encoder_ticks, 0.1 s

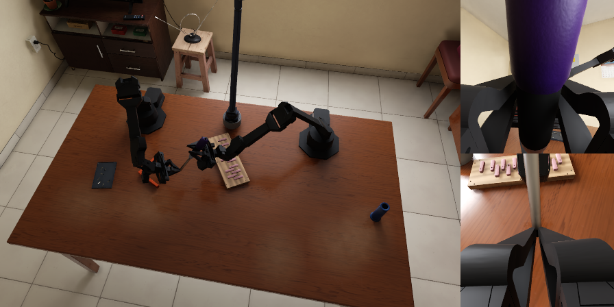R joints 21 24 92 47 76 67, 407 -181 103, -33 63 -70, 89 46 -1, 1. L joints 62 45 80 -1 -71 1, 373 -117 244, 37 -72 59, -89 -46 0, 29. Camera 1114 200 1395, -54 -10 -83, -18 98 -1
2288,2318,3100,2580,2917,2809,1,2750,2562,2956,2040,1242,2054,29

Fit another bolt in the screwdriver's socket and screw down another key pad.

2289,2318,3100,2580,2917,2809,16,2750,2562,2956,2040,1242,2054,19
